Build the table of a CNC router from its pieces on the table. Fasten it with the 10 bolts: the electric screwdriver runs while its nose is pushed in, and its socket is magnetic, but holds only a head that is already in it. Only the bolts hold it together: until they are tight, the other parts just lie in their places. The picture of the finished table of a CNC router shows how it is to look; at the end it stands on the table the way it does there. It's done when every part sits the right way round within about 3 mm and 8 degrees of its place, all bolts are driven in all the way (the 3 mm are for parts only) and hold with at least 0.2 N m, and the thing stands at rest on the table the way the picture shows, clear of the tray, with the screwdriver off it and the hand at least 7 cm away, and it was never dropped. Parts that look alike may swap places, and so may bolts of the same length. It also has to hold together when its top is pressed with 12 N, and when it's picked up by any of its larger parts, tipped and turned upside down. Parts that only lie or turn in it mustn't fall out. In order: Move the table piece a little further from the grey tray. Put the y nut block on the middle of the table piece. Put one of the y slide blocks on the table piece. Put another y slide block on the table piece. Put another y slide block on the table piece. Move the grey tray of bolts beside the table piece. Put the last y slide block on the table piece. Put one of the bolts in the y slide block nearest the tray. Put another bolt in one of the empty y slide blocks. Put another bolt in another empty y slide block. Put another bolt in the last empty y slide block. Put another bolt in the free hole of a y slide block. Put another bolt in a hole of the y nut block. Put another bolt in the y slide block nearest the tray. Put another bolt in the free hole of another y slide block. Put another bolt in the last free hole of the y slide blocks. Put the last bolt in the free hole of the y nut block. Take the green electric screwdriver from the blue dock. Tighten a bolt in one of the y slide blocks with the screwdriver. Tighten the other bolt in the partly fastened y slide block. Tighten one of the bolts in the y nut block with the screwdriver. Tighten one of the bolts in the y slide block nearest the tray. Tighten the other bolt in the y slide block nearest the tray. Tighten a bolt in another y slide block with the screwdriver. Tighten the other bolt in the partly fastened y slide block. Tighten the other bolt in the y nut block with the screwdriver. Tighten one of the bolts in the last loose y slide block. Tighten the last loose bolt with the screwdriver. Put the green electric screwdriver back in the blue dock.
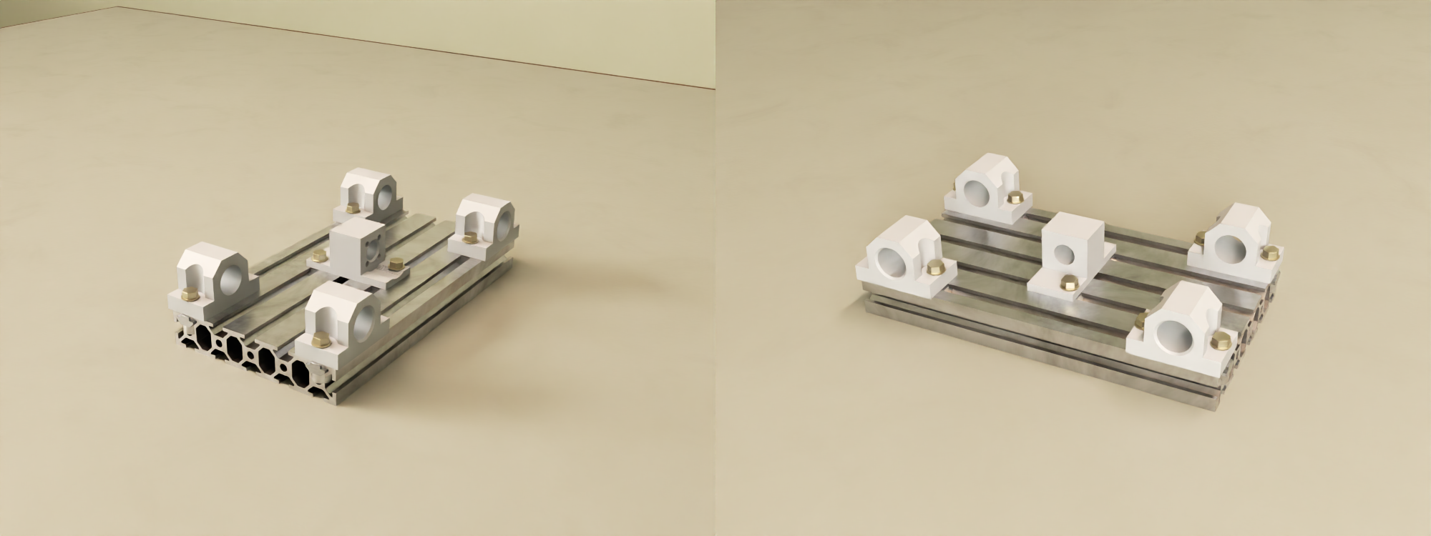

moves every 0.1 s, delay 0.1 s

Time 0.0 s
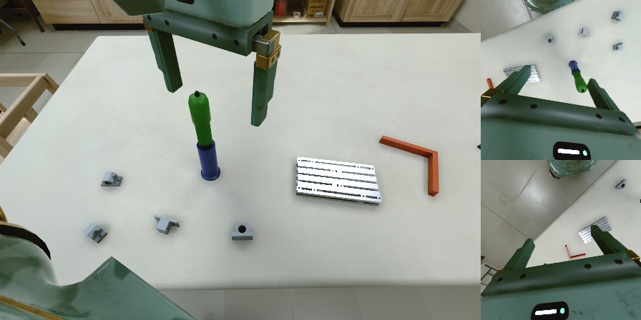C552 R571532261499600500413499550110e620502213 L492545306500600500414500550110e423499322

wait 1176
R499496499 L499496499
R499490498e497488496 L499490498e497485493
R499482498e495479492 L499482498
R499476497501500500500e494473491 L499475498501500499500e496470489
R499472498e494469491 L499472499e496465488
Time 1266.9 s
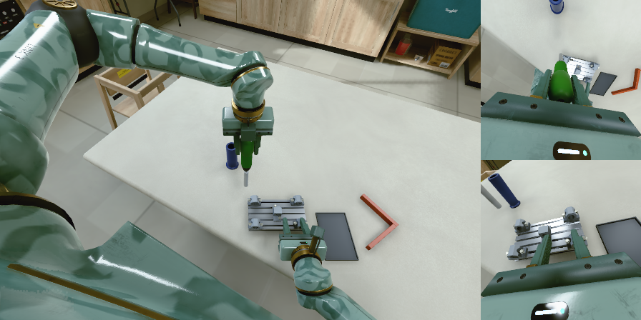C552 R539667323501546589600499500039e579609222 L505619349500600500600500500036e436541340

hold
hold
hold
hold
hold
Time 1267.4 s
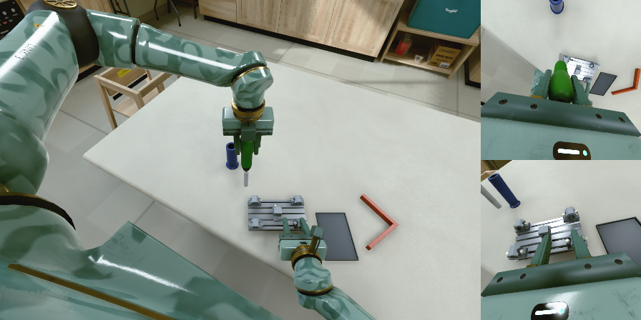C552 R539667323501546589600499500039e579609222 L505619349500600500600500500036e436541340

hold
hold
hold
hold
hold
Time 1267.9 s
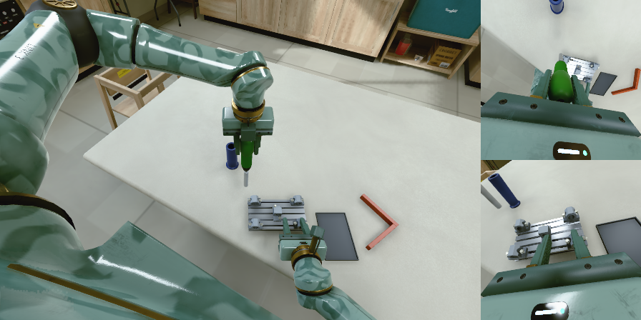C552 R539667323501546589600499500039e579609222 L505619349500600500600500500036e436541340

hold
hold
hold
hold
hold
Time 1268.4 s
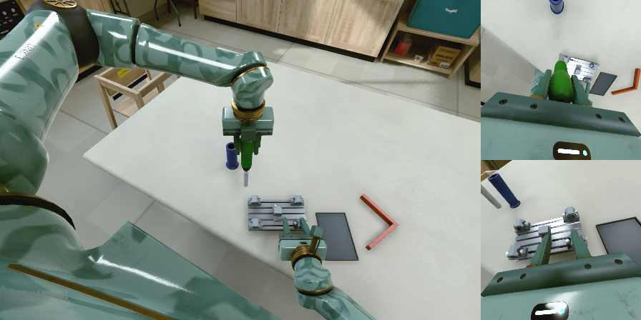C552 R539667323501546589600499500039e579609222 L505619349500600500600500500036e436541340

hold
hold
hold
hold
hold
hold
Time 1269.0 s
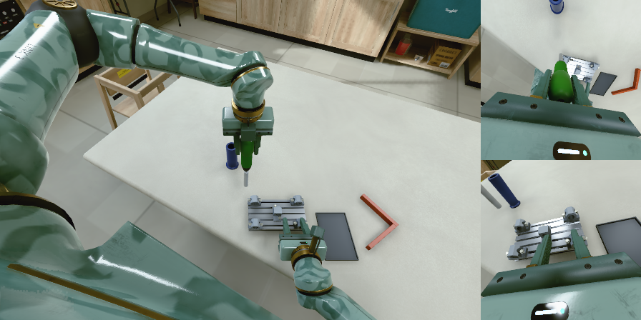C552 R539667323501546589600499500039e579609222 L505619349500600500600500500036e436541340

hold
hold
hold
hold
hold
hold
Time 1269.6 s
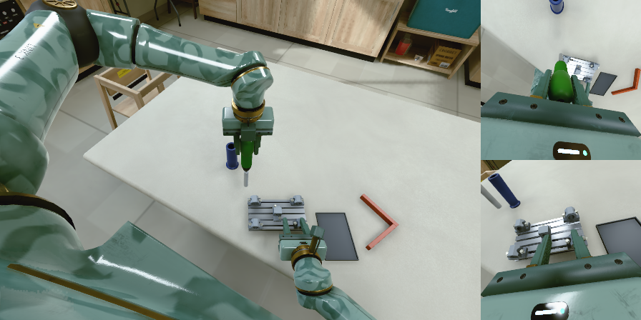C552 R539667323501546589600499500039e579609222 L505619349500600500600500500036e436541340

hold
hold
hold
hold
hold
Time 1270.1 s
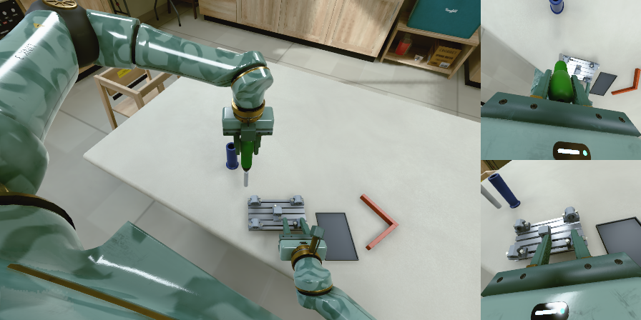C552 R539667323501546589600499500039e579609222 L505619349500600500600500500036e436541340

hold
hold
hold
hold
hold
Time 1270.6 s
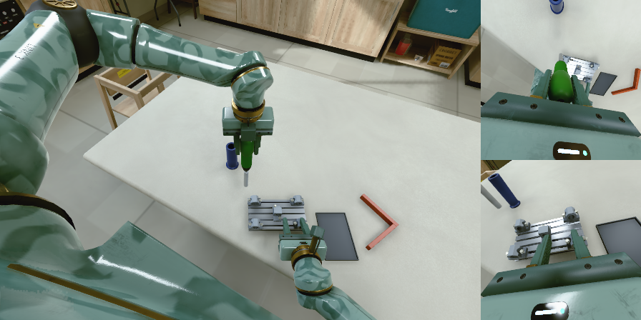C552 R539667323501546589600499500039e579609222 L505619349500600500600500500036e436541340

hold
hold
hold
hold
hold
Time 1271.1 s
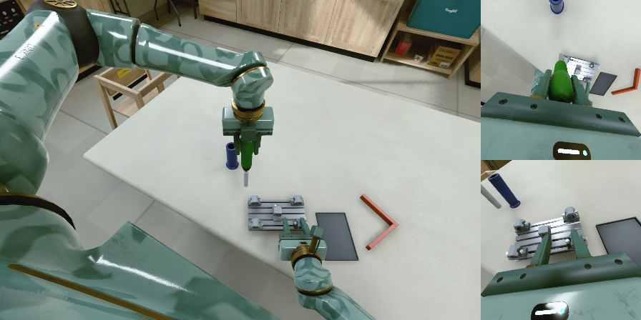C552 R539667323501546589600499500039e579609222 L505619349500600500600500500036e436541340

hold
hold
hold
hold
hold
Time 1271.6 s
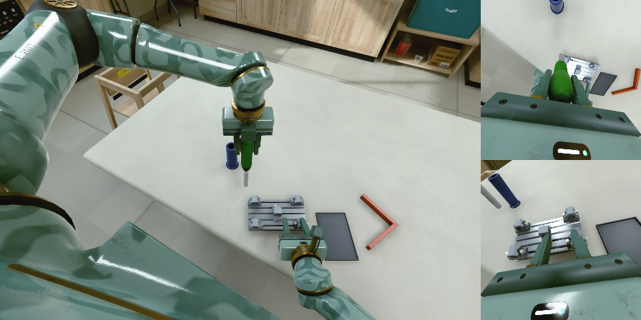C552 R539667323501546589600499500039e579609222 L505619349500600500600500500036e436541340

hold
hold
hold
hold
hold
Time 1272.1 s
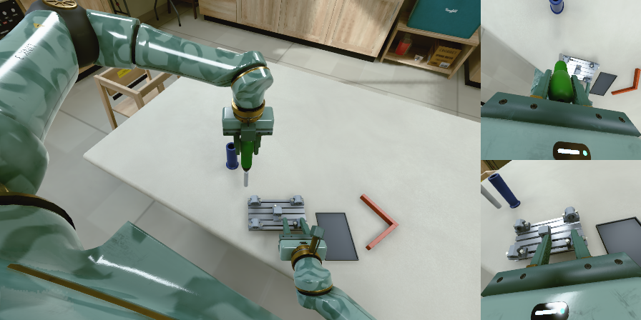C552 R539667323501546589600499500039e579609222 L505619349500600500600500500036e436541340

hold
hold
hold
hold
hold
hold
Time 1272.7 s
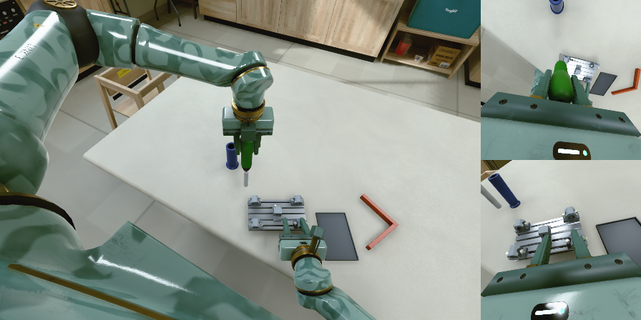C552 R539667323501546589600499500039e579609222 L505619349500600500600500500036e436541340

hold
hold
hold
hold
hold
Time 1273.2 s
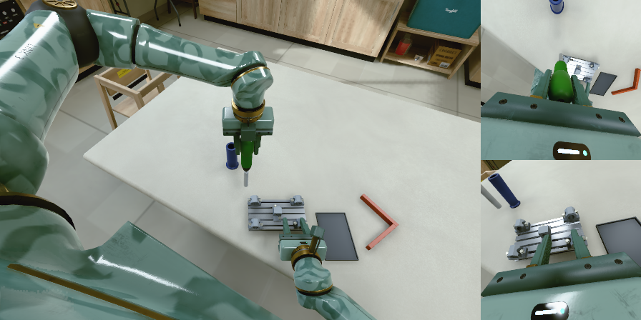C552 R539667323501546589600499500039e579609222 L505619349500600500600500500036e436541340

hold
hold
hold
hold
hold
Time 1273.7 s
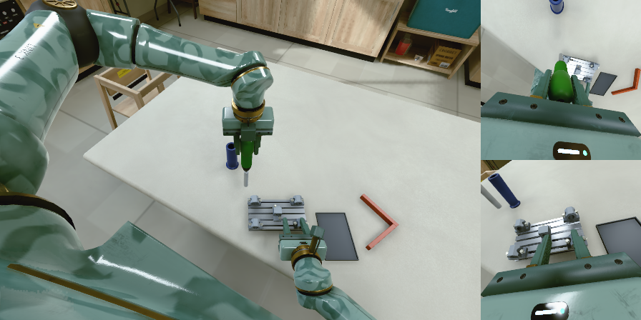C552 R539667323501546589600499500039e579609222 L505619349500600500600500500036e436541340

hold
hold
hold
hold
hold
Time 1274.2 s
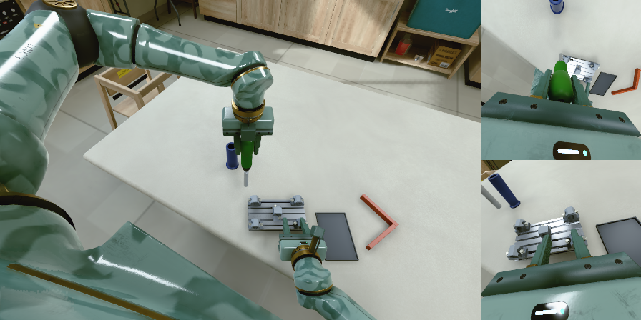C552 R539667323501546589600499500039e579609222 L505619349500600500600500500036e436541340

hold
hold
hold
hold
hold
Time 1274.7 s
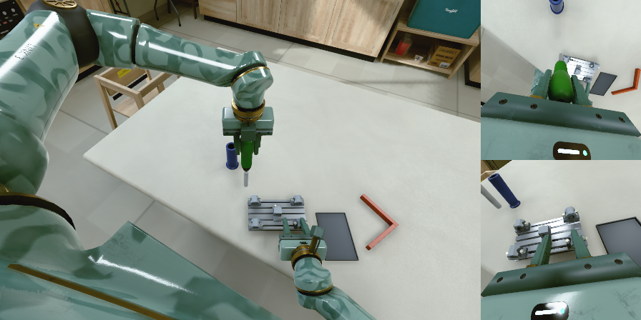C552 R539667323501546589600499500039e579609222 L505619349500600500600500500036e436541340

hold
hold
hold
hold
hold
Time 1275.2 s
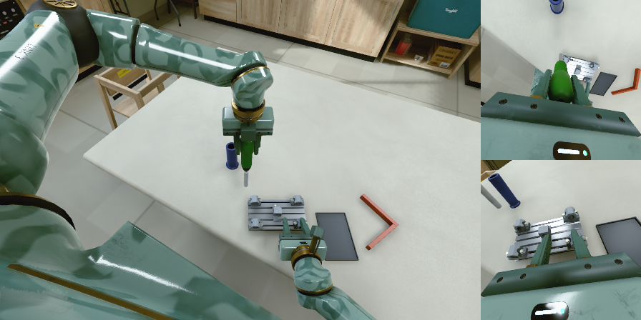C552 R539667323501546589600499500039e579609222 L505619349500600500600500500036e436541340

hold
hold
hold
hold
hold
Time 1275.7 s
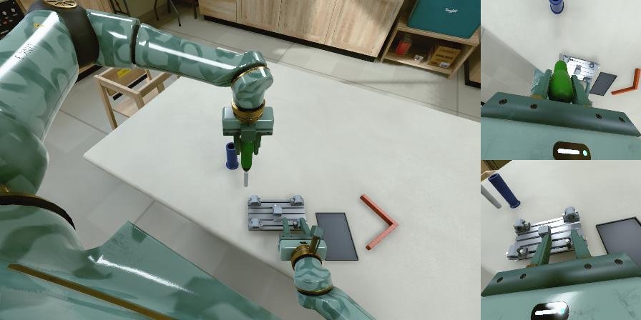C552 R539667323501546589600499500039e579609222 L505619349500600500600500500036e436541340

hold
hold
hold
hold
hold
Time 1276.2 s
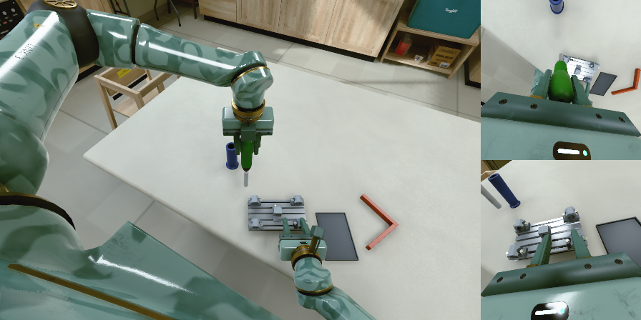C552 R539667323501546589600499500039e579609222 L505619349500600500600500500036e436541340

hold
hold
hold
hold
hold
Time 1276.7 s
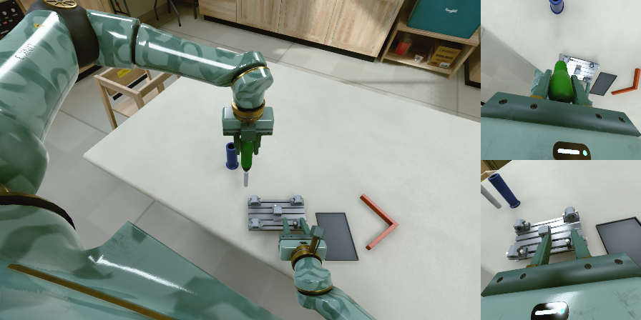C552 R539667323501546589600499500039e579609222 L505619349500600500600500500036e436541340

hold
hold
hold
hold
hold
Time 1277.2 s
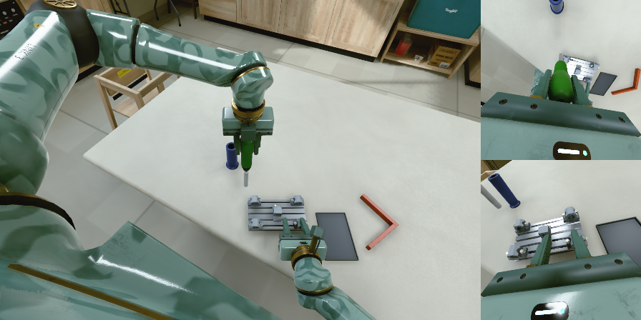C552 R539667323501546589600499500039e579609222 L505619349500600500600500500036e436541340

hold
hold
hold
hold
hold
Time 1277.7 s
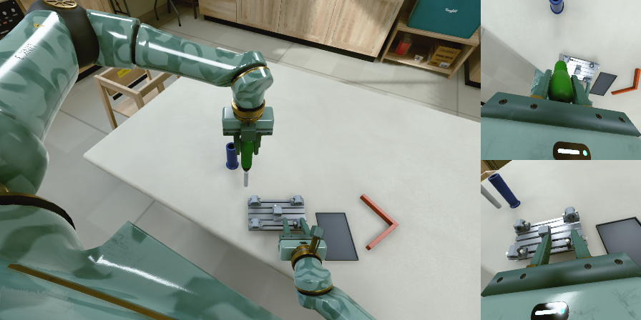C552 R539667323501546589600499500039e579609222 L505619349500600500600500500036e436541340

hold
hold
hold
hold
hold
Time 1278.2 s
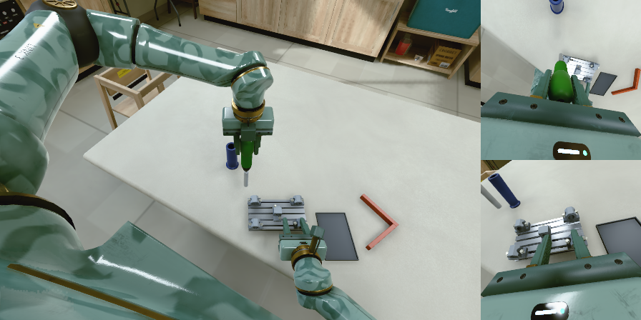C552 R539667323501546589600499500039e579609222 L505619349500600500600500500036e436541340

hold
hold
hold
hold
hold
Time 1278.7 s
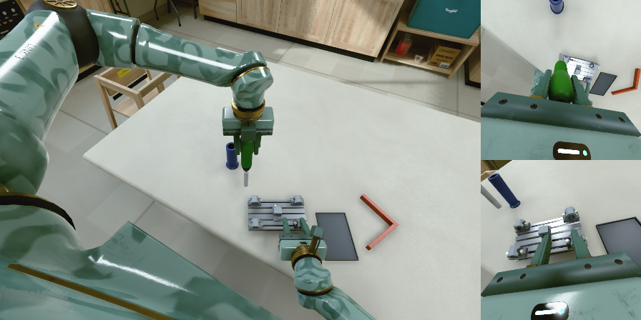C552 R539667323501546589600499500039e579609222 L505619349500600500600500500036e436541340

hold
hold
hold
hold
hold
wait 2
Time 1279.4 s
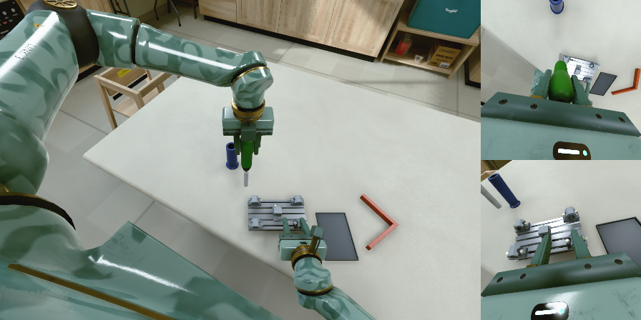C552 R539667323501546589600499500039e579609222 L505619349500600500600500500036e436541340

hold
hold
hold
hold
hold
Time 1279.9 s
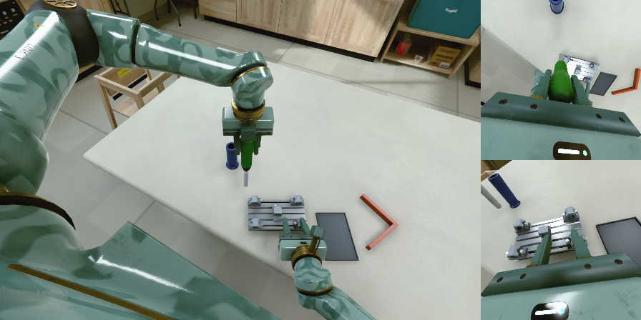C552 R539667323501546589600499500039e579609222 L505619349500600500600500500036e436541340

hold
hold
hold
hold
hold
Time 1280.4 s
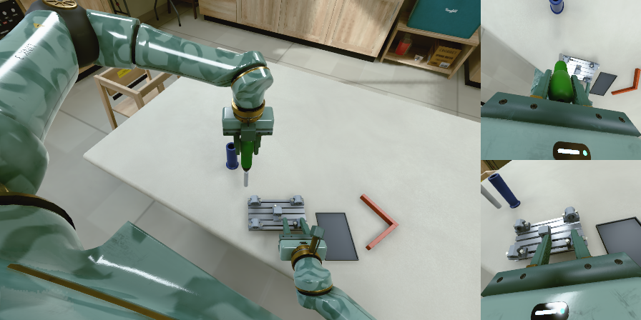C552 R539667323501546589600499500039e579609222 L505619349500600500600500500036e436541340

hold
hold
hold
hold
hold
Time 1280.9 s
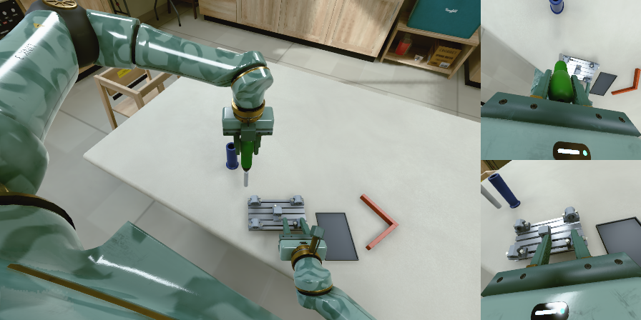C552 R539667323501546589600499500039e579609222 L505619349500600500600500500036e436541340

hold
hold
hold
hold
hold
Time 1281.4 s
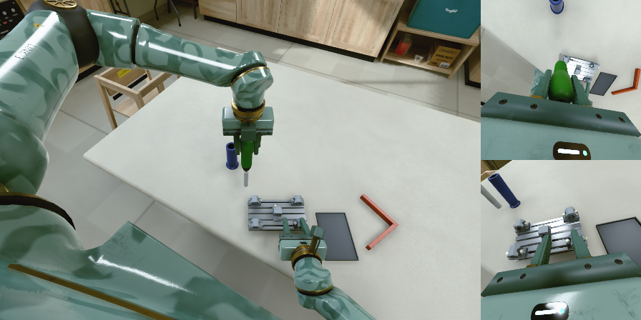C552 R539667323501546589600499500039e579609222 L505619349500600500600500500036e436541340

hold
hold
hold
hold
hold
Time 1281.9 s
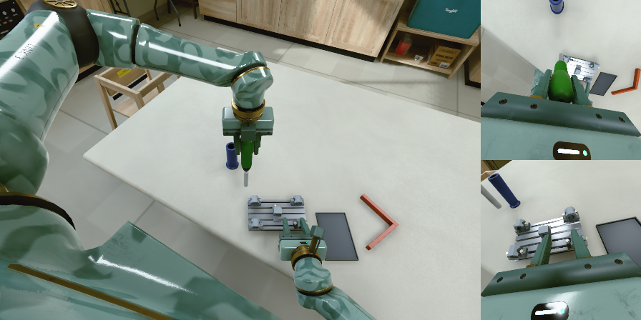C552 R539667323501546589600499500039e579609222 L505619349500600500600500500036e436541340

hold
hold
hold
hold
hold
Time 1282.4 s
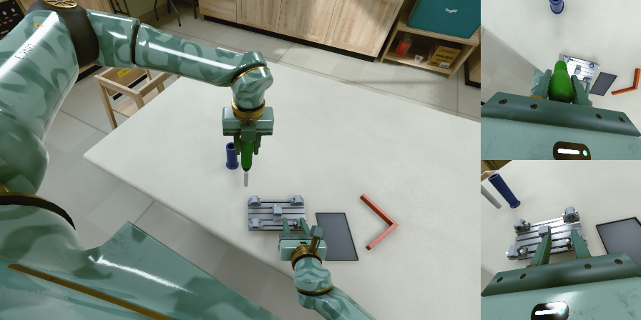C552 R539667323501546589600499500039e579609222 L505619349500600500600500500036e436541340

hold
hold
hold
hold
hold
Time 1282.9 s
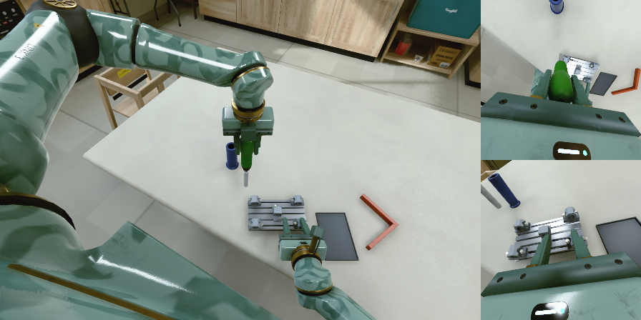C552 R539667323501546589600499500039e579609222 L505619349500600500600500500036e436541340

hold
hold
hold
hold
hold
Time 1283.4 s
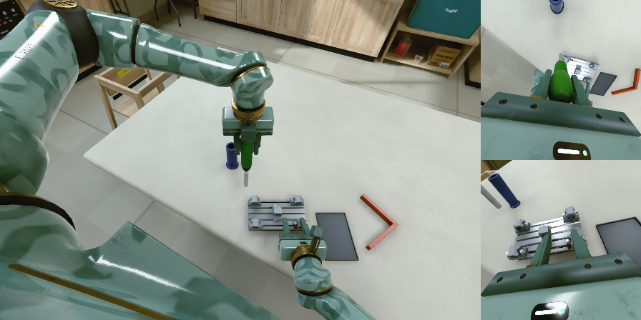C552 R539667323501546589600499500039e579609222 L505619349500600500600500500036e436541340

hold
hold
hold
hold
hold
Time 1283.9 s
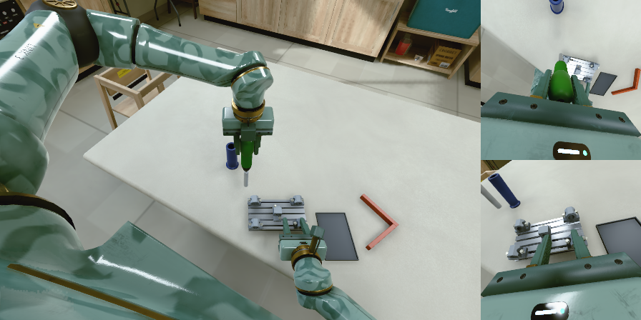C552 R539667323501546589600499500039e579609222 L505619349500600500600500500036e436541340

hold
hold
hold
hold
hold
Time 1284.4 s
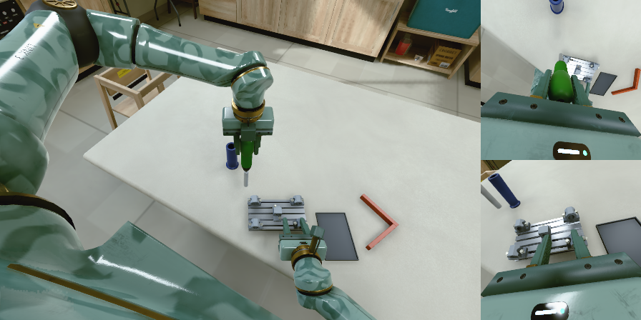C552 R539667323501546589600499500039e579609222 L505619349500600500600500500036e436541340

hold
hold
hold
hold
hold
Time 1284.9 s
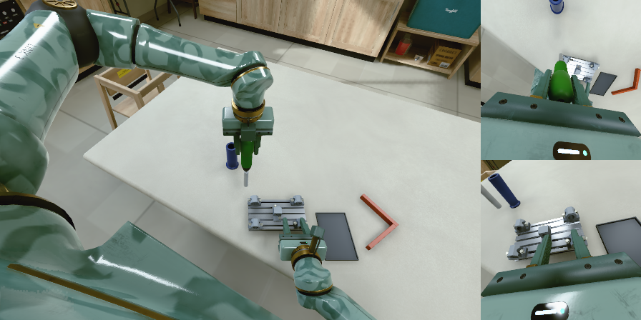C552 R539667323501546589600499500039e579609222 L505619349500600500600500500036e436541340

hold
hold
hold
hold
hold
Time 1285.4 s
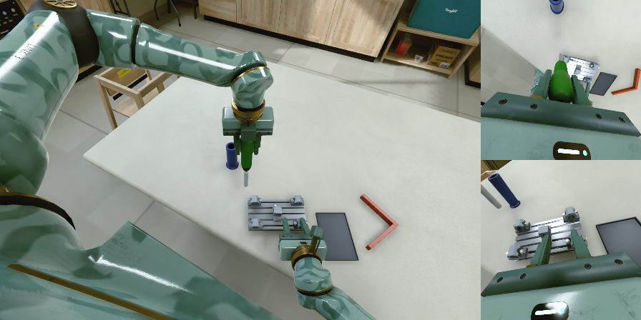C552 R539667323501546589600499500039e579609222 L505619349500600500600500500036e436541340

hold
hold
hold
hold
hold
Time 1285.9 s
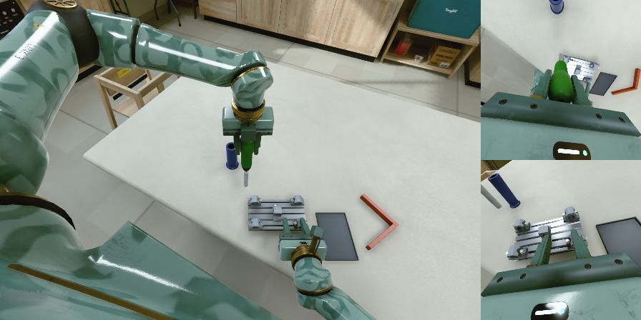C552 R539667323501546589600499500039e579609222 L505619349500600500600500500036e436541340

hold
hold
hold
hold
hold
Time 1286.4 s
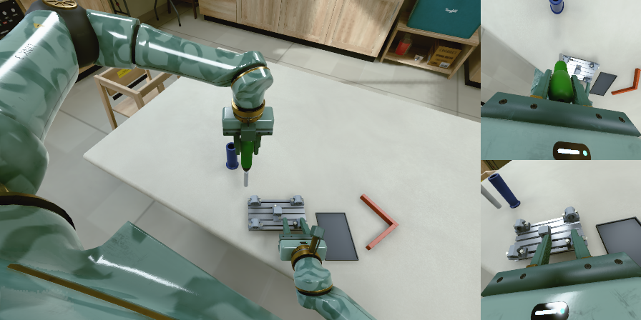C552 R539667323501546589600499500039e579609222 L505619349500600500600500500036e436541340

hold
hold
hold
hold
hold
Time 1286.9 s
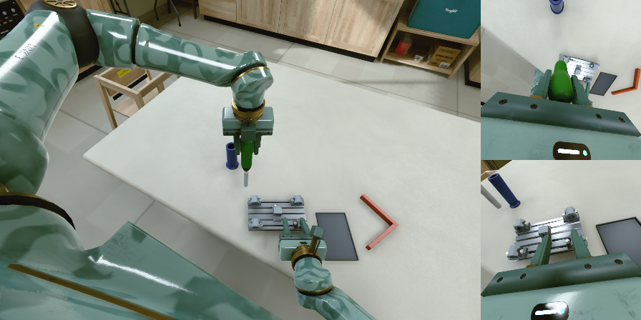C552 R539667323501546589600499500039e579609222 L505619349500600500600500500036e436541340

hold
hold
hold
hold
hold
